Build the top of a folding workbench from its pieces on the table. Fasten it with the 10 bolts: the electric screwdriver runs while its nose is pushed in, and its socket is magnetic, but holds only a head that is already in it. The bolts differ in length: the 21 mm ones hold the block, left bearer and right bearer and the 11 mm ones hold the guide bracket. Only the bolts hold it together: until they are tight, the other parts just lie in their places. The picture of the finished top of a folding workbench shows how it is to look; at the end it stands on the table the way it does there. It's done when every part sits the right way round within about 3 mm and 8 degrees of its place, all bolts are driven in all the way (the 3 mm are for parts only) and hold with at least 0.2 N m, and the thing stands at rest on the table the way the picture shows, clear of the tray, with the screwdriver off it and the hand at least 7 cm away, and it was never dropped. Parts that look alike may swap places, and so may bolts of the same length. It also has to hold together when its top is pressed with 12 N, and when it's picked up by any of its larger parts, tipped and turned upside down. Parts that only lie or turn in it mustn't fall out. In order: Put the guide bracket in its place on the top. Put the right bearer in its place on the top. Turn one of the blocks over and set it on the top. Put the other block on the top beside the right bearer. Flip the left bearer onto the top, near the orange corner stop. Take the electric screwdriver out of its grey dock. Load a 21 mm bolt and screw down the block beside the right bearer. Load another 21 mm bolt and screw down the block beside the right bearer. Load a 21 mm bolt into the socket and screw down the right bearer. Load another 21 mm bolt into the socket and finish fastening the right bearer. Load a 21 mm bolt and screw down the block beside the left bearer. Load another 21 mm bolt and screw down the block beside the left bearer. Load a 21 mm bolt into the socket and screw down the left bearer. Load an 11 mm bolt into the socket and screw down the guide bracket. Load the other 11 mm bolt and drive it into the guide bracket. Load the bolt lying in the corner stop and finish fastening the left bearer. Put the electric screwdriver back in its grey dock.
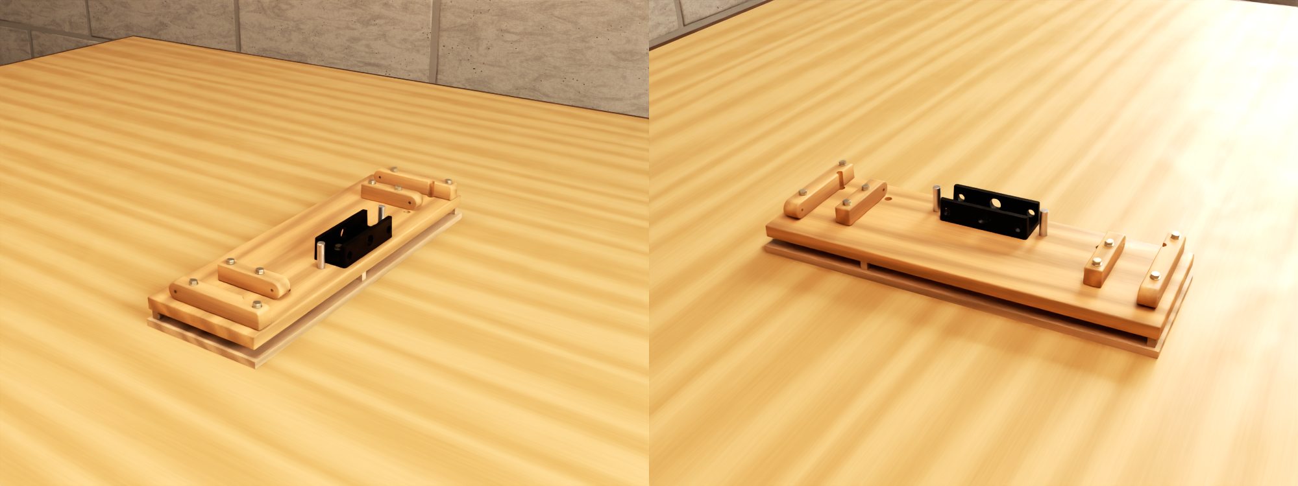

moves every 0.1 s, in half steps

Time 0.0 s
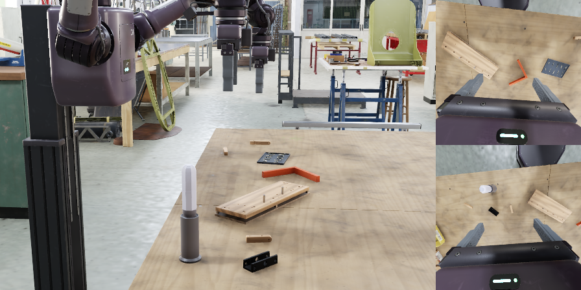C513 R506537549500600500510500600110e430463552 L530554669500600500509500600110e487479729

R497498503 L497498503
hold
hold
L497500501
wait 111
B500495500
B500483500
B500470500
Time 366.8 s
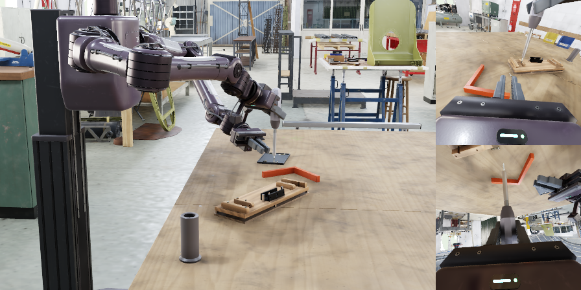C513 R546573660562554557432500573029e461528559 L538606690549529418416489447013e469536789

R526506403501496498500 L521508580526492546500
R526512408500496500500 L524508579530488547500
R524514422 L526510579531486547500
R517518445 L527512582531484547500
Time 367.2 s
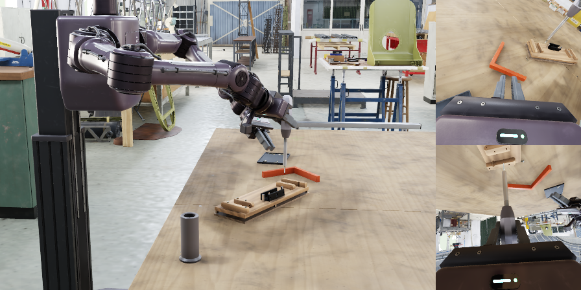C513 R551575643560554559430500572029e451528553 L543608706541558430427476437013e464525794

R510520468 L527512584532482545500
R503518484 L523510582533478542500
R500514494e505500504 L523510580534476540500e551464463
R497508501 L525510577536476538500
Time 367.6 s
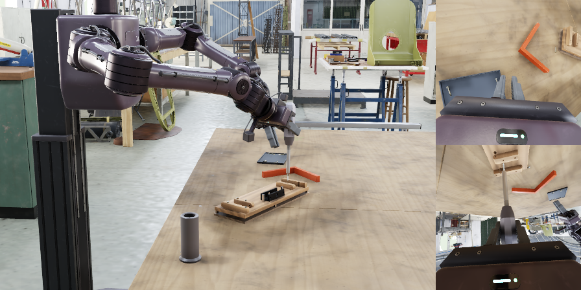C513 R552580638561553559430500572029e450529553 L550611726525586457450473417013e470518790

R497502501501498498500 L525510577539476537500
L523512580539474535500
R497496497500500500500 L525512581538472533500e570502423
L522518578534476525500
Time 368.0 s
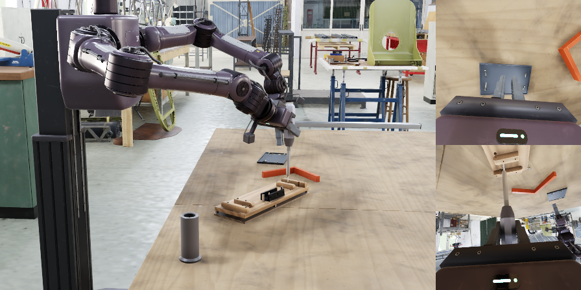C513 R552581638560553559430500571029e450529553 L555614745507599487474489404013e483514777

L522524572528482519500e554528427
L516528555519490512500
L508534534511496505500
L502530520506498502500
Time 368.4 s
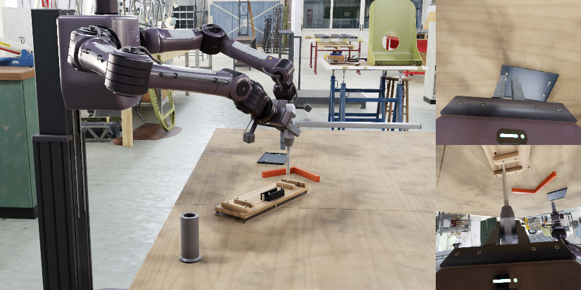C513 R552581638560553559430500571029e450529553 L559621755500600499482499402013e491519766

L500524508
R497496501 L498516499
L499506497
hold
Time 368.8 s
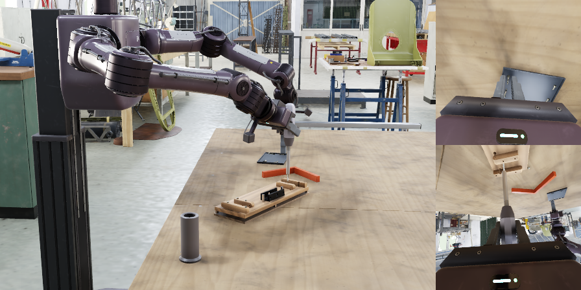C513 R552581638560553559430500571029e450529553 L559624756500600500482500402013e492522764

hold
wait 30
R498498499 L496500501500502500500
R501500498 L496504501500506500500
R501502496 L498506499500510500500
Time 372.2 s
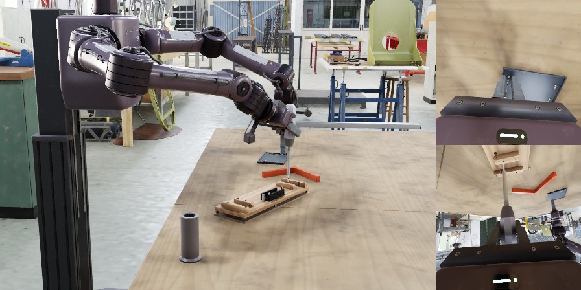C513 R553581638560553559430500571029e450529553 L559625756499600500479500402013e492522764

R501504496 L498504499
R499504497 L496502501501502498495
R496504499
R496502501
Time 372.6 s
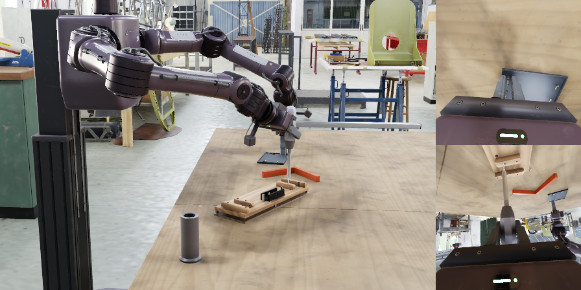C513 R553582638560553559430500571029e450530553 L559625756500600500477500403013e492522764

R497500501
hold
R498500499 L496502499500500500497
hold
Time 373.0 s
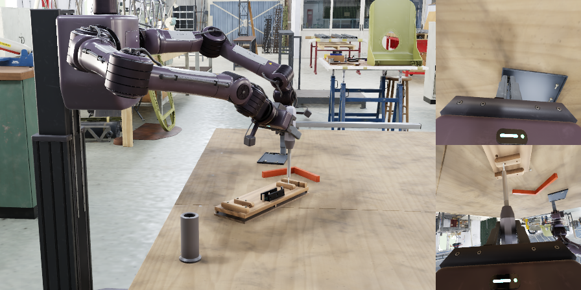C513 R553582638560553559430500571029e450530553 L559624756501600500477500403000e491522764

hold
L497506501499500502507
hold
R499498502 L498500499501500498500
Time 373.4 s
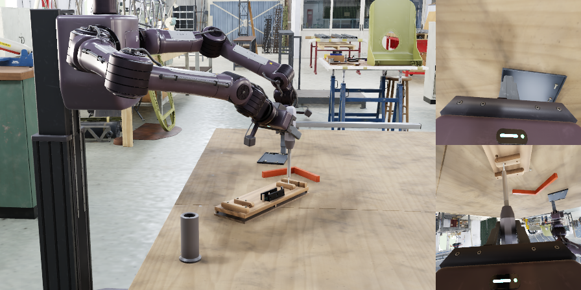C513 R553582638560553559430500571029e450530553 L559625756500600500477500403004e492522764

hold
R497498501 L497500501500500500500
hold
R498498499
